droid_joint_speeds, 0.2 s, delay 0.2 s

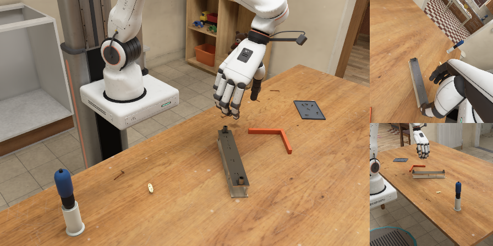R joints -22 14 98 -52 97 85, 546 123 206, -9 21 -97, 4 -98 -21, 81, tips 21 16 177, 30 117 178, 6 118 178, -18 119 173, -39 121 155. Torso joints 448. Base. Camera 1066 -630 717, -60 58 -55, 68 73 1

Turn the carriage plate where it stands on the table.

[0.08, 0.29, -0.15, -0.04, 0.19, 0.47, 0.41, 0.000, 0.000, 0.000, 0.000, 0.000, 0.000, 0.000, 0.000, 0.000, 0.000, 0.000, 0.000, 0.000, 0.000, 0.000, 0.000, 0.000, 0.000, 0.00]
